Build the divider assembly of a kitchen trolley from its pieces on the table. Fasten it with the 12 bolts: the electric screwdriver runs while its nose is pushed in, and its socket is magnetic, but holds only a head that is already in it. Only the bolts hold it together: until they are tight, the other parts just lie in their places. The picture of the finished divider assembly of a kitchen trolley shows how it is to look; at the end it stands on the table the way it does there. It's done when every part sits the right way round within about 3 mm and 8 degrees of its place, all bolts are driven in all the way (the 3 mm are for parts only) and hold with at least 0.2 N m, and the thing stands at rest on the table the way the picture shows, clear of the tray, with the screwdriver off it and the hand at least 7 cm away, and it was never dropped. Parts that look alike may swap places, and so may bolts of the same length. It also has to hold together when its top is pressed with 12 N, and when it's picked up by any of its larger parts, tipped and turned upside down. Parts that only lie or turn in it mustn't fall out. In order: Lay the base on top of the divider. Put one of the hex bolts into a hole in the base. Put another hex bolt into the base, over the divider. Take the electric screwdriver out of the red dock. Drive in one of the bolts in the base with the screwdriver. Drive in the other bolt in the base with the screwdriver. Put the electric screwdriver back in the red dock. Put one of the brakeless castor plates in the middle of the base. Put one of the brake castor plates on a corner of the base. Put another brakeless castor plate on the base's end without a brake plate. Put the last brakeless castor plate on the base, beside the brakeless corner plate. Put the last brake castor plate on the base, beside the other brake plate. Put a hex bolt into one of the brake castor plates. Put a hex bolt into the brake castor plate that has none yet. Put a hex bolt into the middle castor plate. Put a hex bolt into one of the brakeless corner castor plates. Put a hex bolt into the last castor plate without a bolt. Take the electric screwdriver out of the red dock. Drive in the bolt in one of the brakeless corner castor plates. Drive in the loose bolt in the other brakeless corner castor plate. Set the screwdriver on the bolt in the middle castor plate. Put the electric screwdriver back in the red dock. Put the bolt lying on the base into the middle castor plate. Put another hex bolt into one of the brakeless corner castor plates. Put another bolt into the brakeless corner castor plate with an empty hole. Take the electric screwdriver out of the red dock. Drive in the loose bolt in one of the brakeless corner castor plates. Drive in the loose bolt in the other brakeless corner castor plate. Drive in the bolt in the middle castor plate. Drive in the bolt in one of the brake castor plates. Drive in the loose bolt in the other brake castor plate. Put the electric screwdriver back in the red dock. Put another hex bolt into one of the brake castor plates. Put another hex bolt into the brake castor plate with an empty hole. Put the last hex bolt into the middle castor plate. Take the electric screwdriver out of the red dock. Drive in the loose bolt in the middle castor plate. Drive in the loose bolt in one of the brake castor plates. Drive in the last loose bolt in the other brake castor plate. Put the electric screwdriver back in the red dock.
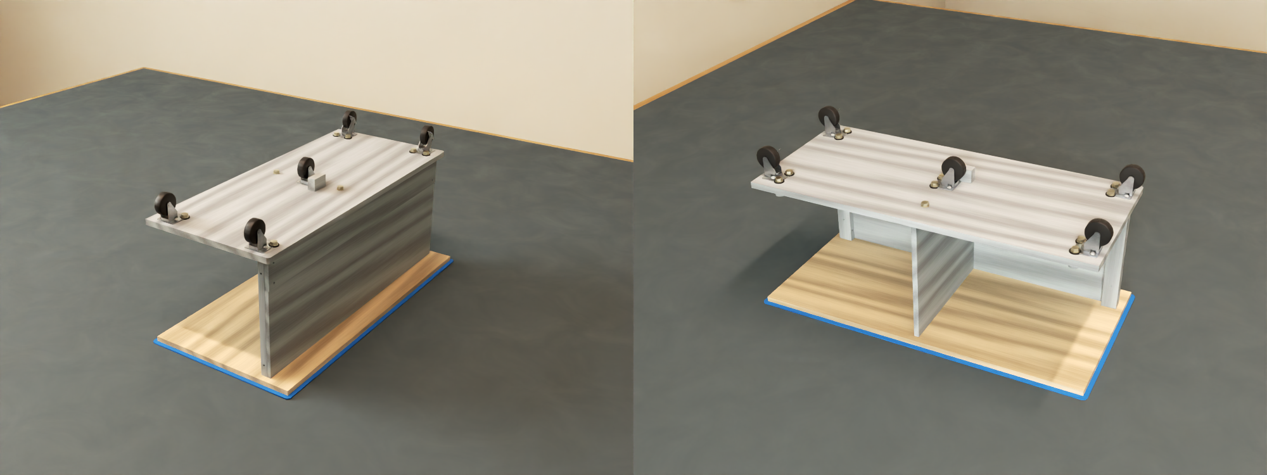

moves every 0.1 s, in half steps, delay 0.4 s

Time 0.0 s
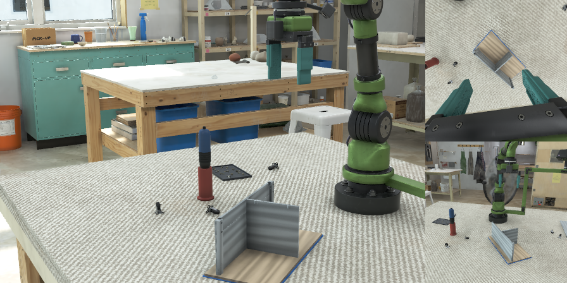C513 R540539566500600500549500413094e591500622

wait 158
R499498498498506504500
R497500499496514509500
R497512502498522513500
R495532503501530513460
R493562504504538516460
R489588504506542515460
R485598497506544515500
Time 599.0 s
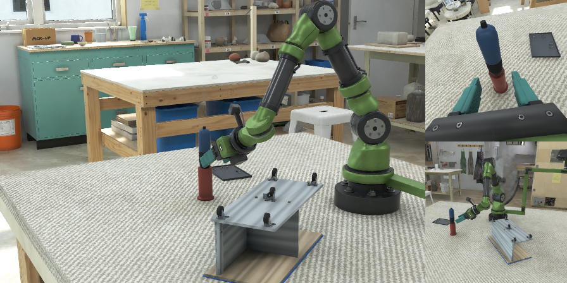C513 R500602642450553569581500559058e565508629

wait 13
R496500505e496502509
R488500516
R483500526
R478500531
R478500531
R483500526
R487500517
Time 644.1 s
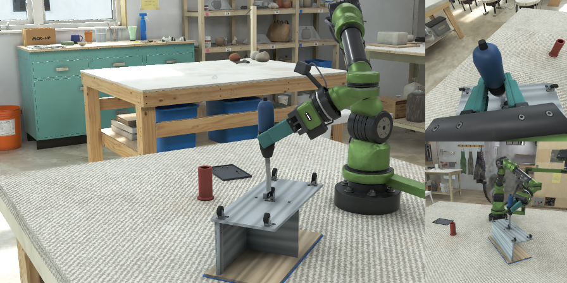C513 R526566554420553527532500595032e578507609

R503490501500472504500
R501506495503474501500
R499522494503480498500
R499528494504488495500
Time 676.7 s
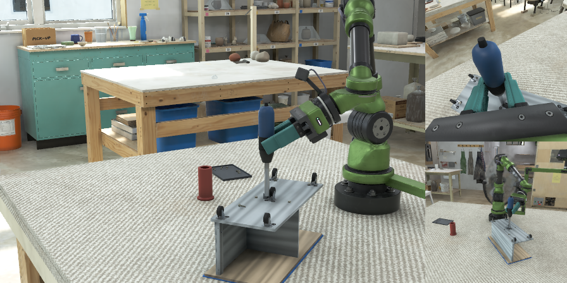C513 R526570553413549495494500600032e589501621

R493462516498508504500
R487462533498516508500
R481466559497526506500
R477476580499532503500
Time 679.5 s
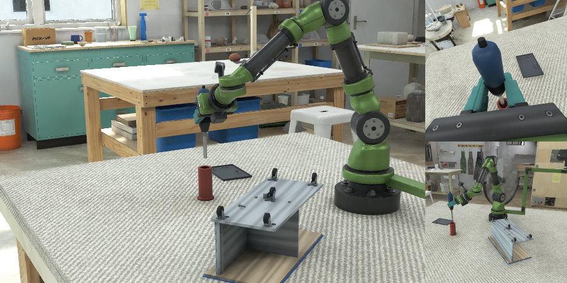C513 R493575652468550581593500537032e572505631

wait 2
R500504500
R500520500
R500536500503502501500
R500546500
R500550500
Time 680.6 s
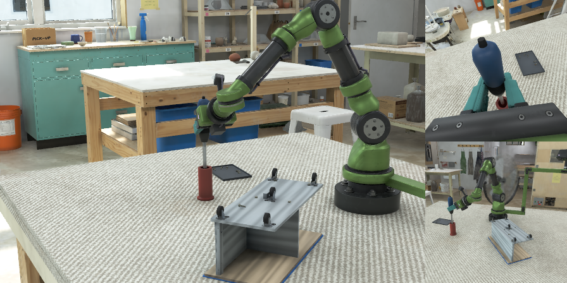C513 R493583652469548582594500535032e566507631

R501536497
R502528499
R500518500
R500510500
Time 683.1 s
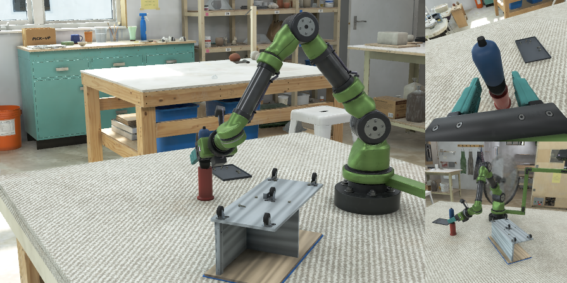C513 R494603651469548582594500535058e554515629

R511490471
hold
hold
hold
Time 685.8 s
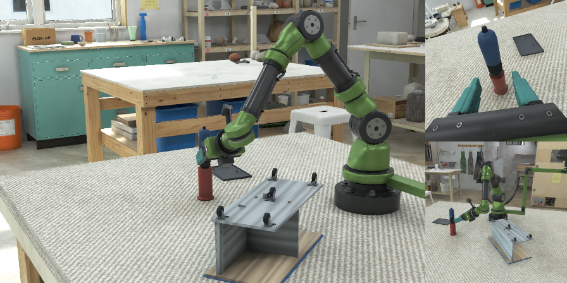C513 R498600640469548582594500535058e556514625

R503468494500492493500
R506456483501486486500
R510444462500476475500
R516438443496470468500
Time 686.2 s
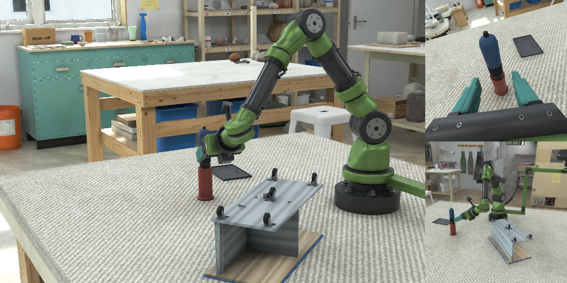C513 R498597640469548582594500535058e558513625

R518448423486466464500
R519464404475466461500
R520480394472466463500
R520492390469468467500
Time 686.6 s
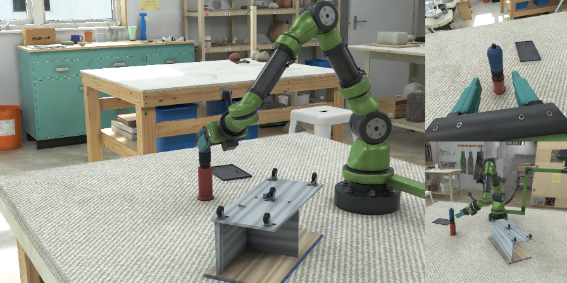C513 R499588635466552578588490546058e567507626

R518496386469472469500
R514498384470474471500e476508498
R514496384472474475500
R514494388473476476500
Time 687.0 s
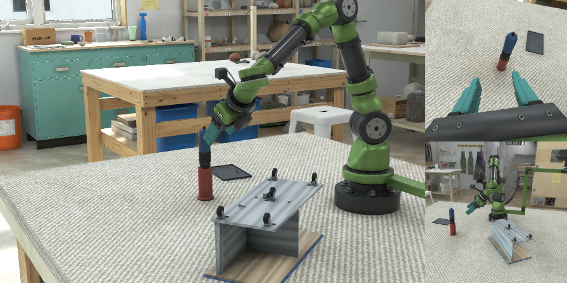C513 R503579615465573559568477569058e577503627

R513494386474476478500
R513496386476476482500
R512500387478476482500
R511504390481476483500
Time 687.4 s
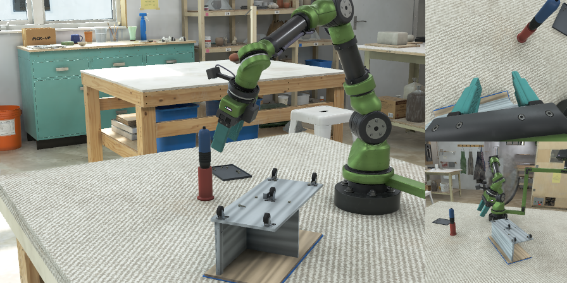C513 R507578590473590533547483586058e574504625

R509512391484478484500
R508520394487478485500
R509530403490480487500
R508538417496482489500
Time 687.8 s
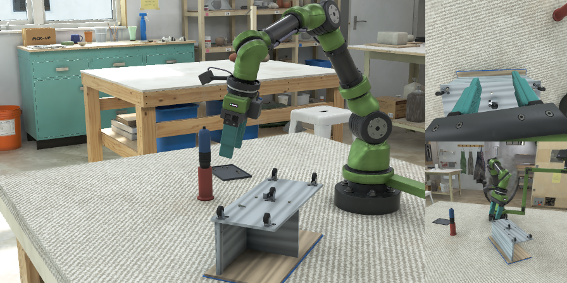C513 R510577565483598512528494596058e564509620

R504540435500486491500
R503536450500490493500
R502528464501494497500
R500520477501496497500
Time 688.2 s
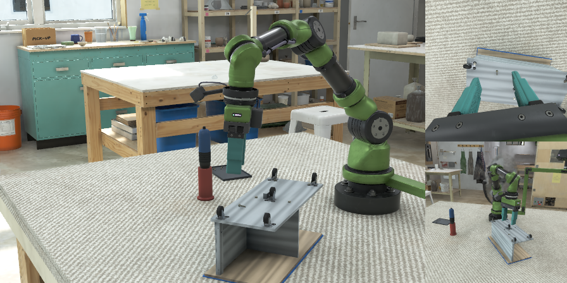C513 R512581541494600500511501599058e554520609

R500512488
hold
hold
hold
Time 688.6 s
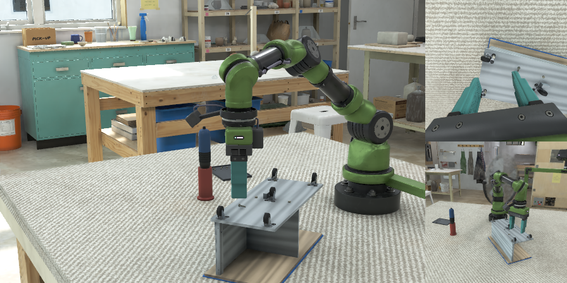C513 R513588529499600500503500600058e551529598

hold
hold
hold
hold
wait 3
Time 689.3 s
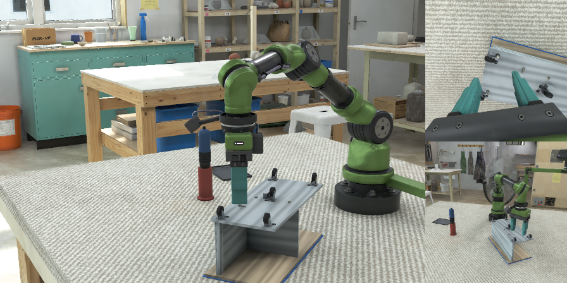C513 R513590528500600500502500600058e550531596

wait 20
R500498500
R502488499500502504500
R506476499500504512500e509480511
R523458503497506518500
R540446505497508523500
R568460498497504518500
R589482486497498511500
R575502466495496496500
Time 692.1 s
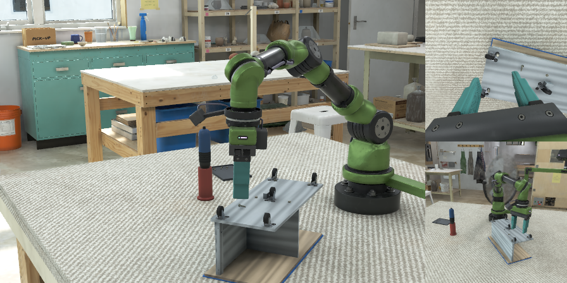C513 R514586528495600500504501600058e551529597

R550516446495494482500
R524534454500494479500
R509546472506496483500
R502540487508496486500
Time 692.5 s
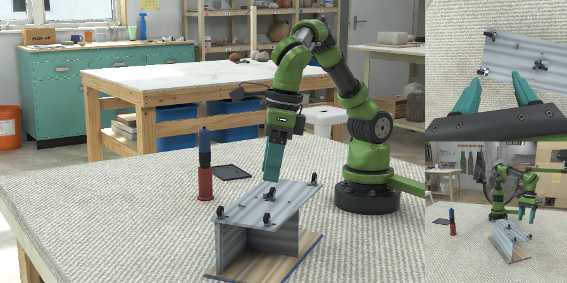C513 R530579526483599497505504600058e561518602

R500528496507498492500
R499516498
hold
hold
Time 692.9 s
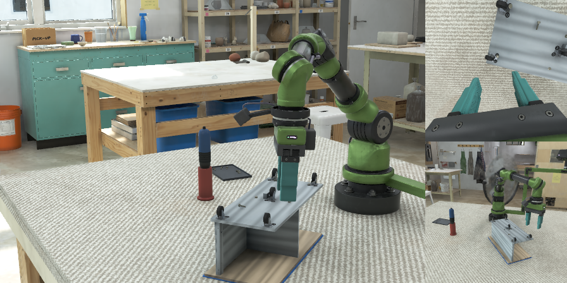C513 R534587518497600498502502600058e558525594

hold
hold
hold
hold
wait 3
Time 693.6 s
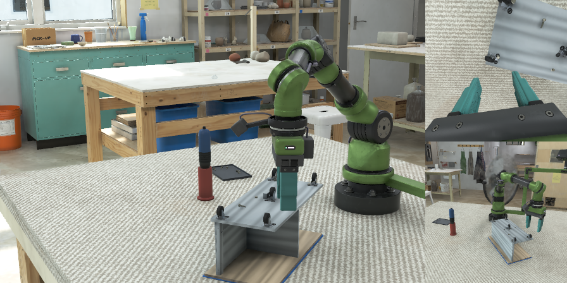C513 R534589517500600500502500600058e557528592

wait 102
R500498500
R499486503499500505500
R500472509499502514500
R500456521500506521500
R502450536499512522500
R503456558498520520500
R497472575497526511500e524450567
R471488570492536498500
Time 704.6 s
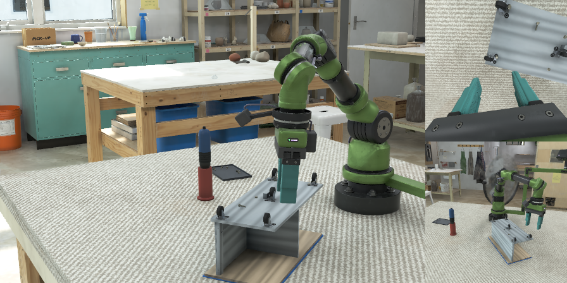C513 R534585519492600500503501600058e559525593

R451506551488542484500
R449526524491538480500
R456542504496532481500
R470546496502522483500
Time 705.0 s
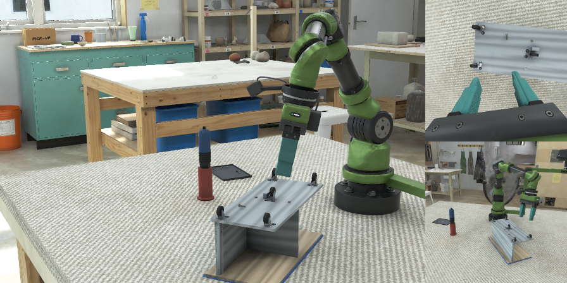C513 R533577532481598500520504598058e565514605

R484540496504514486500
R492530498503508494500
R497520499502504496500
R497510499
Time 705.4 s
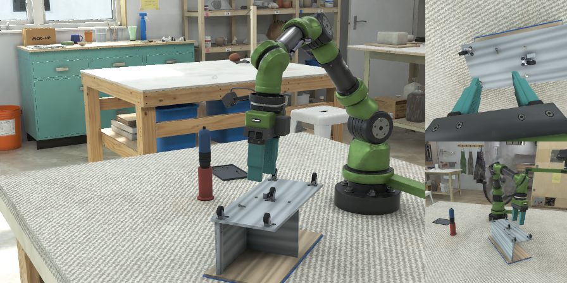C513 R523583537494600498546505589058e559516609

hold
R500500500500500500500
hold
hold
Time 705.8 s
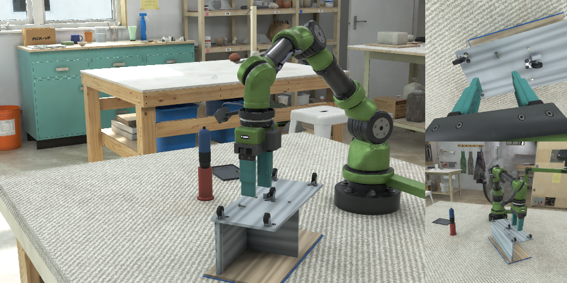C513 R522589536500600500551500586058e555520606

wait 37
R500498500
R499486503501498506500
R497470506502494515500
R501452518504488523500
R504440532505484525460
R501460541498476501460
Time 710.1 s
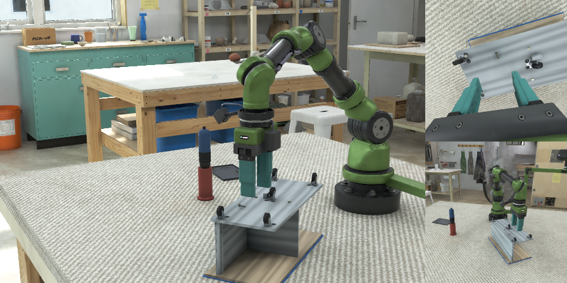C513 R521589536500600500551500586058e555521606

R493496543490470471460
R481532523487476452462
R474556494487486450500
R478562485491494457500
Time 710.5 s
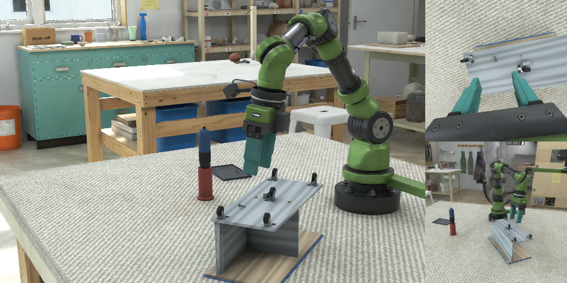C513 R522578541485599501541505591057e562514609

R486556487496498468500
R493544492498500480500
R497530495500500488500
R498516497500500493500
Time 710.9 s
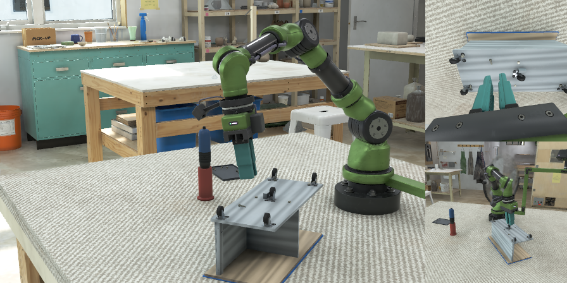C513 R518586544519598492528503596012e552520614

hold
hold
hold
hold
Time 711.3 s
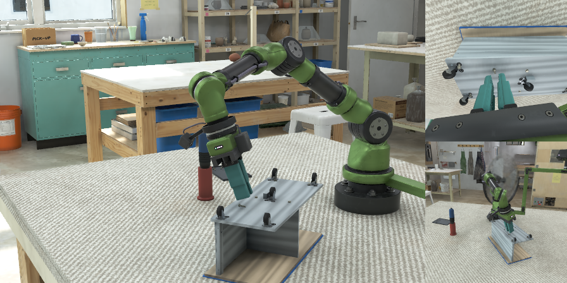C513 R516594543533594491528500596012e543530611

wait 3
R500506500500504500500
R498514501500506500500e493504508
R498516501
R500512500
R502508499
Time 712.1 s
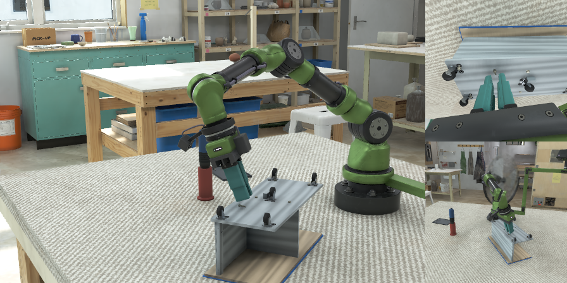C513 R516595543533594490528500596012e543531610

R500508500
hold
hold
R500500500500500500488
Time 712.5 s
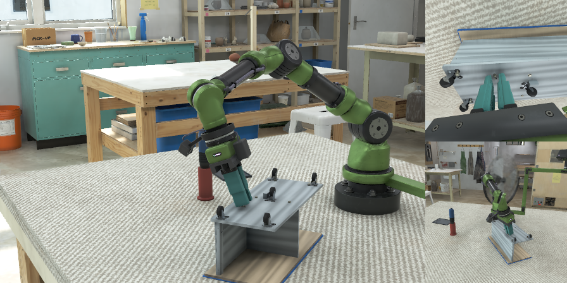C513 R516598543533594490530500595012e542532611

hold
hold
hold
hold
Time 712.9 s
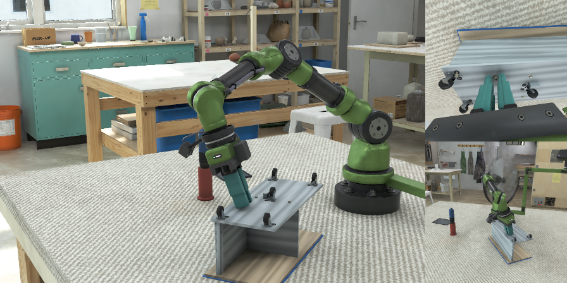C513 R516599543533594490530500595012e541532611

hold
hold
hold
hold
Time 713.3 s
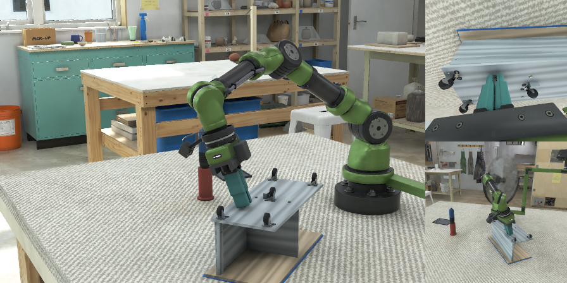C513 R516598543533594490530500595006e541532611

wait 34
R500498500
R500494500
R499490498
R500484500501500502500
R505470509507500508500
R513456518513500511500
R528442528519502510500
R542434538523506503500
